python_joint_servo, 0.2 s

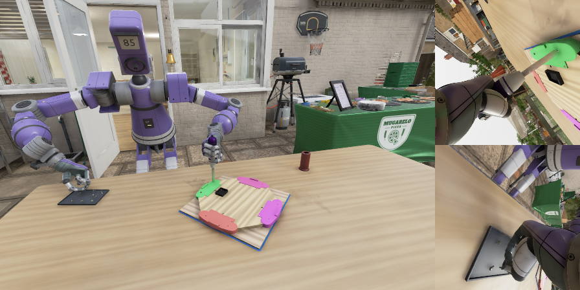R joints 87 75 -79 110 111 -48 -139, 451 -232 24, 63 29 -72, -68 66 -33, 0, tips 17 40 107, 19 51 108, 7 44 67, -10 42 59. L joints 29 72 -20 122 -36 -23 12, 562 323 160, 91 40 -7, -40 91 4, 0, tips 36 -63 102, 20 -36 71, 6 -35 70, -9 -32 64. Torso joints 356. Base. Camera 1214 188 464, -92 17 -36, 19 98 -3
right.servo_j([1.523, 1.313, -1.376, 1.919, 1.944, -0.842, -2.420])
right.gripper.move(0.000)
right.move_thumb(0.017, 0.040, 0.107)
right.move_index(0.019, 0.051, 0.108)
right.move_middle(0.007, 0.044, 0.067)
right.move_ring(-0.010, 0.042, 0.059)
left.servo_j([0.504, 1.249, -0.349, 2.121, -0.635, -0.407, 0.204])
left.gripper.move(0.000)
left.move_thumb(0.036, -0.063, 0.102)
left.move_index(0.020, -0.036, 0.071)
left.move_middle(0.006, -0.035, 0.070)
left.move_ring(-0.009, -0.032, 0.064)
torso.move(0.356)
base.move(0.000, 0.000, 0.000)

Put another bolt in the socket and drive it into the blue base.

right.servo_j([1.524, 1.311, -1.376, 1.918, 1.942, -0.843, -2.418])
right.move_thumb(0.018, 0.044, 0.105)
right.move_index(0.020, 0.048, 0.106)
right.move_ring(-0.010, 0.041, 0.059)
left.servo_j([0.501, 1.226, -0.356, 2.102, -0.651, -0.393, 0.200])
left.move_thumb(0.034, -0.065, 0.101)
left.move_index(0.021, -0.044, 0.057)
left.move_middle(0.005, -0.045, 0.057)
left.move_ring(-0.010, -0.044, 0.055)
